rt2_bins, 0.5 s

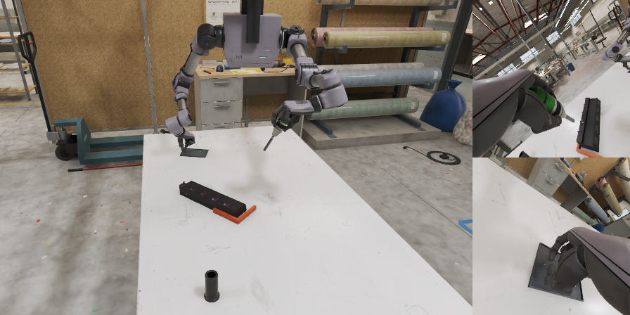R 92 -356 21, 1 10 -99, -92 40 3, 0, tips 15 36 109, 22 57 109, 5 44 74, -11 40 66, -27 38 59. L 651 54 384, -7 -47 -88, 7 88 -48, 29, tips 15 -24 124, 22 -68 125, 5 -68 126, -12 -43 56, -28 -40 51. Base. Camera 1800 -199 831, -89 7 -45, 7 100 2

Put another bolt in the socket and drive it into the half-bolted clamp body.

0 127 125 116 128 128 128 253 128 128 128 128 128 128 128 128 128 128 128 128 128 128 128 128 128 128 128 128 128 219 128 127 128 128 128 128 128 128 127 128 128 128 128 128 128 128 128 128
